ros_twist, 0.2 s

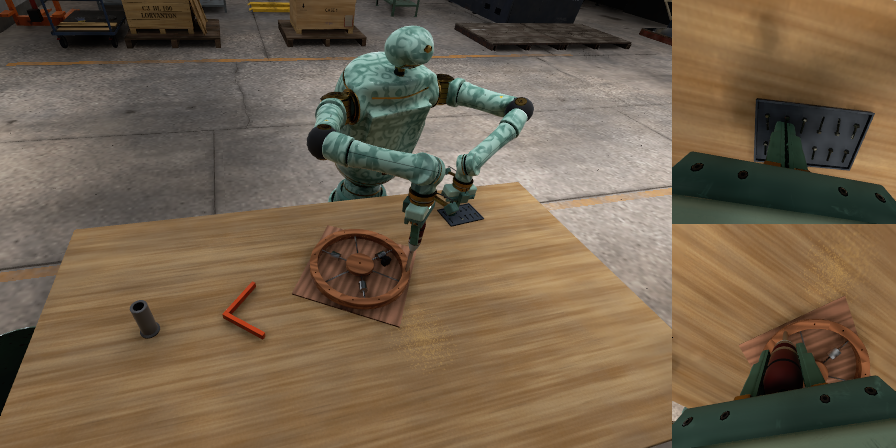R 627 -270 944, 11 5 -99, 50 -87 1, 35. L 459 86 775, 0 0 -100, 28 96 0, 2. Base. Camera 1128 -873 1631, -62 41 -66, 50 86 6

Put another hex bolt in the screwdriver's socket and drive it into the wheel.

right_twist: {linear: {x: 0.002, y: -0.013, z: -0.001}, angular: {x: 0.06, y: -0.01, z: 0.01}}
right_gripper: {position: 0.025}
left_twist: {linear: {x: 0.000, y: 0.000, z: 0.000}, angular: {x: 0.00, y: 0.00, z: 0.00}}
left_gripper: {position: 0.000}
cmd_vel: {linear: {x: 0.000, y: 0.000}, angular: {z: 0.00}}
